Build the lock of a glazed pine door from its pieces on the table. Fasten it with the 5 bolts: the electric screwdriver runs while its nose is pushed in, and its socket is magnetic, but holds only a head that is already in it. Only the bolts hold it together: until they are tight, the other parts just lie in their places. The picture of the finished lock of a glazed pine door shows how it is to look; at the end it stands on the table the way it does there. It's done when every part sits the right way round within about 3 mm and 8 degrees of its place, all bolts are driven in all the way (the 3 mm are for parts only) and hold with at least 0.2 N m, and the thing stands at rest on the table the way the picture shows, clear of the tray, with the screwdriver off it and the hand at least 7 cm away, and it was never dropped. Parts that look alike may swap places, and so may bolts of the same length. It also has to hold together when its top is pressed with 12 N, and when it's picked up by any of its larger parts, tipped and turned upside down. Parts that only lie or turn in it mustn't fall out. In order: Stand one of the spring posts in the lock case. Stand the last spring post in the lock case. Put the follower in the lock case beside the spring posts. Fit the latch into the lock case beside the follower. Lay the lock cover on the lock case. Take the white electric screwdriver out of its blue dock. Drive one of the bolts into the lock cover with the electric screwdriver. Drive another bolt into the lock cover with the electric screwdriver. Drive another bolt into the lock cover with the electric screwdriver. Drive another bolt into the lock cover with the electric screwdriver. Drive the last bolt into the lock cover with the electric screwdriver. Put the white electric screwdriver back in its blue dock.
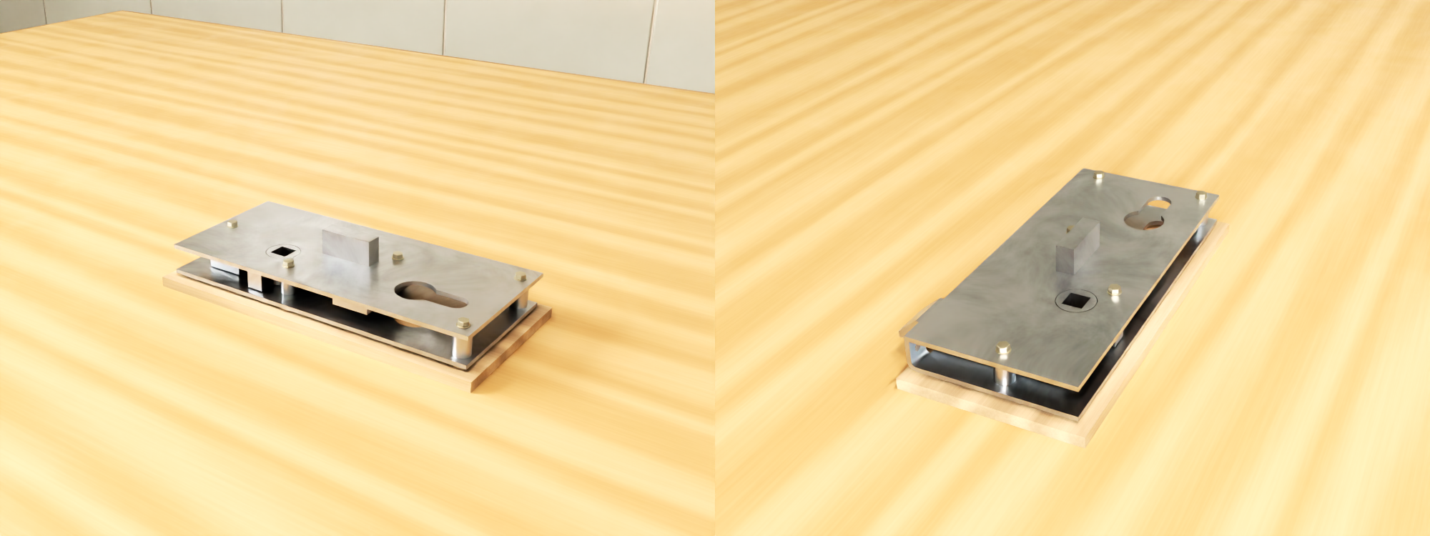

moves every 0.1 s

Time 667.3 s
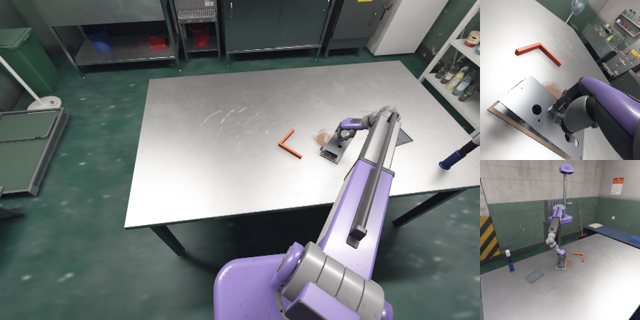C555 R623710425499600500419499559000t515542621i524557621m506556622r492529564l483531557e634655390 E494555

hold
hold
Ri499494498m500491495
hold
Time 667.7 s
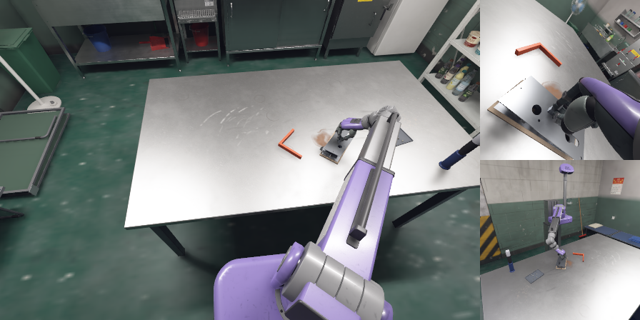C555 R623710425499600500419499559000t515542621i524557622m506556622r492529564l483531557e634655390 E494555

hold
Rm499490495
hold
hold
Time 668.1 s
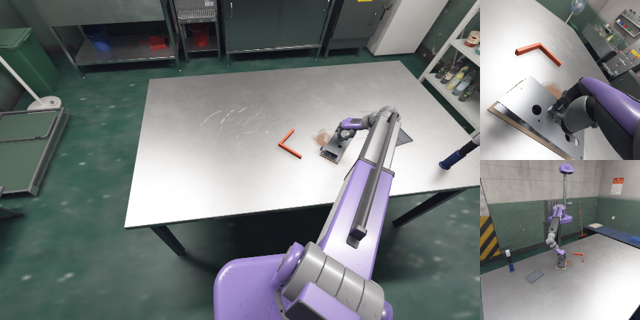C555 R623710425499600500419499559000t515542621i524557622m506556622r492529564l483531557e634655390 E494555

hold
hold
Rt501515493
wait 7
Rt502515493
hold
hold
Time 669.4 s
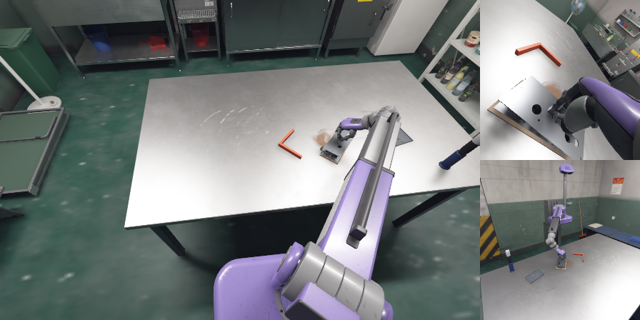C555 R623710425499600500419499559000t516542621i524557622m506556622r492529564l483531557e634655390 E494555

hold
Rm500491496
hold
hold
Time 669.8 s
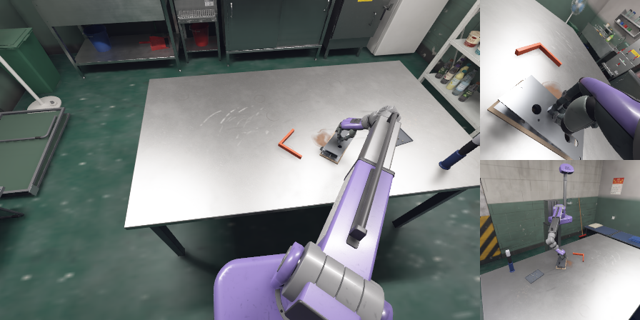C555 R623710425499600500419499559000t516542621i524557622m506556623r492529564l483531557e634655390 E494555

hold
Rm499490495
hold
hold
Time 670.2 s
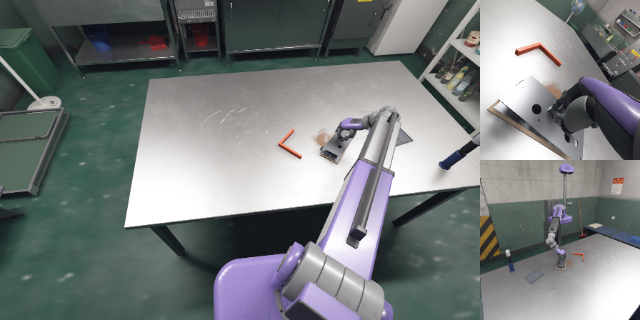C555 R623710425499600500419499559000t516542621i524557622m506556623r492529564l483531557e634655390 E494555

hold
hold
Rt501515493
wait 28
Rt500514493
hold
hold
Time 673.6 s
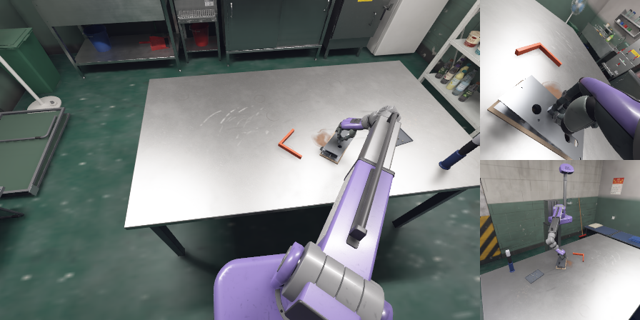C555 R623710425499600500419499559000t516541621i524557622m506556623r492529564l483531557e634655390 E494555

hold
hold
hold
hold
hold
hold
hold
hold
Rt501514494
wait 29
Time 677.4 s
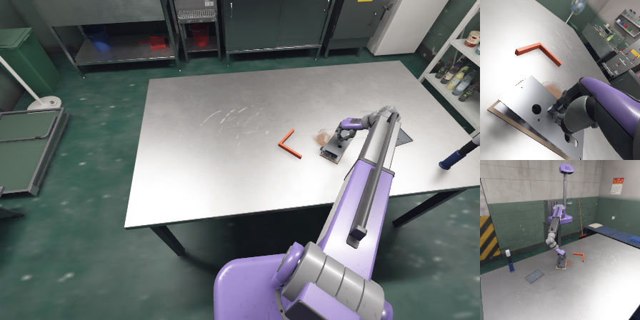C555 R623710425499600500419499559000t516541621i524557622m506555623r492529564l483531557e634655390 E494555

R499497498502499501500
R498498497503498501500
R497499496505498502500
R497501497505498502500
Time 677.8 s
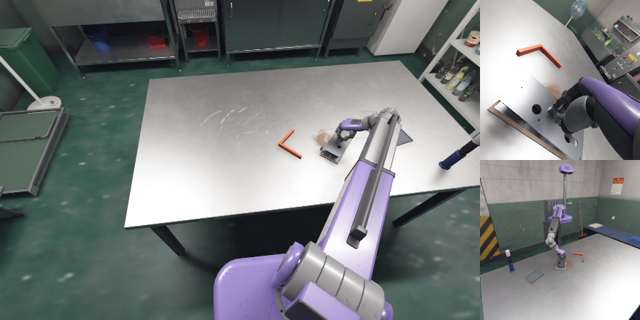C555 R623710424497600505418495557000t516541621i524557622m506555622r492529564l483531557e634655389 E494555

R497502498505499502500
R497502499503499501500
R498502499
R499502499
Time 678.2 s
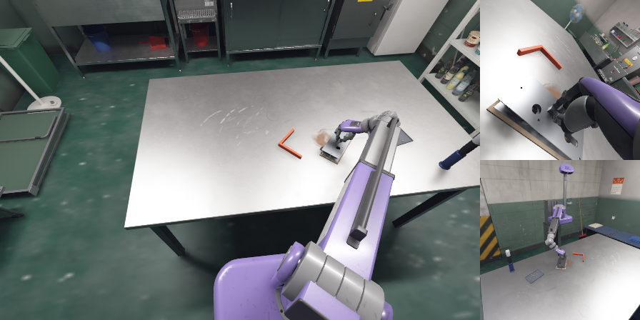C555 R622712424496600508417492556000t516541621i524557622m506555622r492529564l483531557e634658387 E494555

hold
R500499499
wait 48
Rm499490494
R500498499501499500500
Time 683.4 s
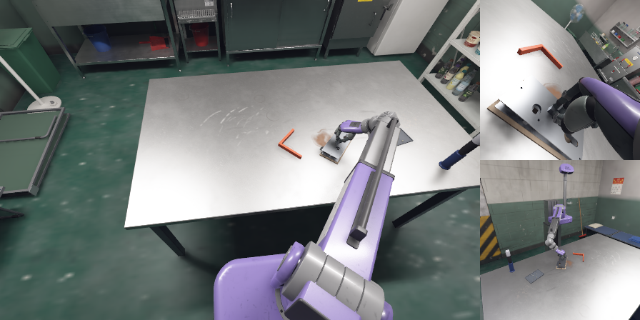C555 R622712424496600508417492556000t516541621i524557622m506555622r492529564l483531557e634658387 E494555

R499499499502497500500
R499500500502496499500m500491495
R499500500t500515493
R499500499
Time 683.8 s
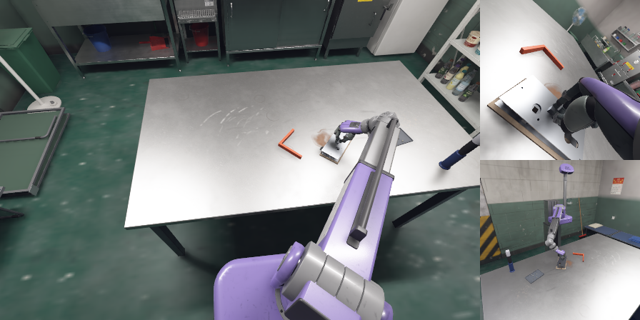C555 R622713424496599510415492553000t516541621i524557622m507555622r492529564l483531557e634659388 E494555

R500499498
hold
R501498498
hold
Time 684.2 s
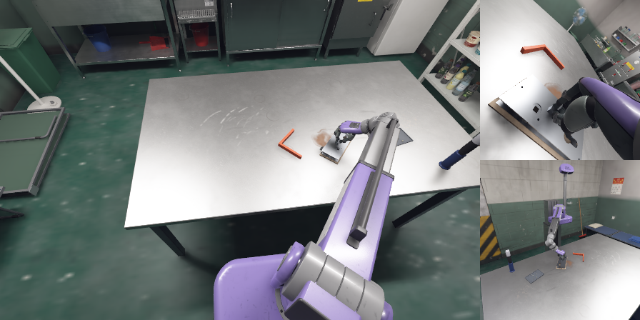C555 R622713424496599510415492553000t516541621i524557622m507555622r492529564l483531557e634659387 E494555

R501498498
hold
R500498498
hold
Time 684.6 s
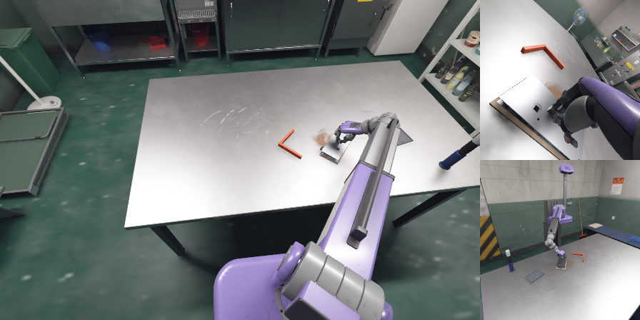C555 R622713424496599510415492553000t516541621i524557622m507555622r492529564l483531557e635659387 E494555

hold
R500498500
R499498500
R499499500t500510496i499496499m499493497
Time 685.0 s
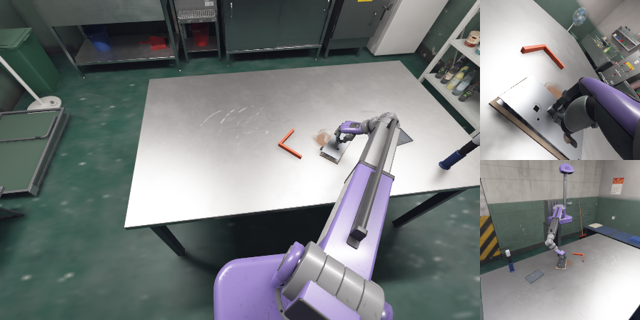C555 R622713424496599510415492553000t516542621i524557621m507555621r492529563l483531557e635659387 E494555

Rt500502499i500499500m500498499
Rt500499500i500501500m500501500r500500501
Rm500503501
Rt500497501i500503500
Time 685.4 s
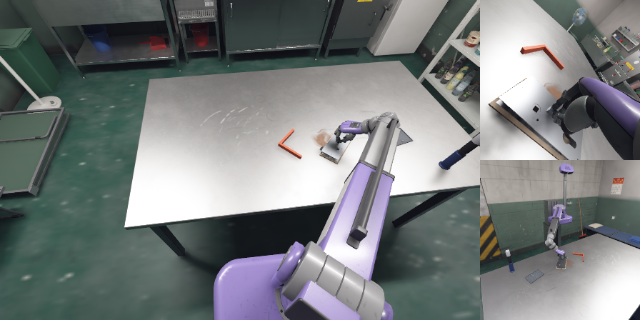C555 R622713424497599510415492553000t516542620i524557622m507554621r492529564l483531557e635659387 E494555

Rt500496501i500503500m500504501
Rt501494501i501504500m501506501
Rt501494501m501507501r500500499
Rt501496500i500501500m501506500
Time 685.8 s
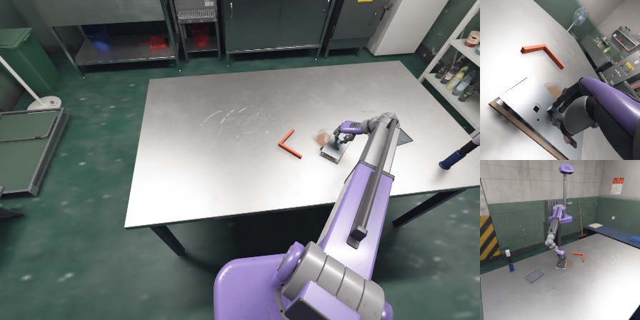C555 R622713424496599510415492553010t516536621i525561621m507561622r492529564l483531557e635659387 E494555

Rt500496500i500501500m500504500r500500503l500500503
Rt499497500i499502501r500501508l499500507
Rt499497501m499501501r500501506l499500505
Rr499502509l499501507
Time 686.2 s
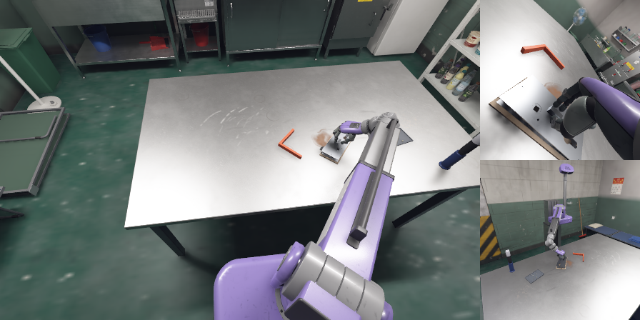C555 R622713424496599510415492553017t516532622i524563622m507564622r492529570l483531563e635659387 E494555

Rr499502507l500501507
Rl500501506
Rr500501503l500501504
hold
Ri500501501
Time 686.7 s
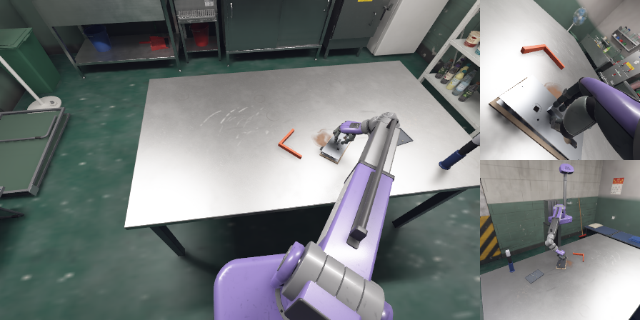C555 R622713424496599510415492553018t516531622i524563623m507564623r491531578l482532570e635659387 E494555

Rl500500501
hold
R500497500
R500494500
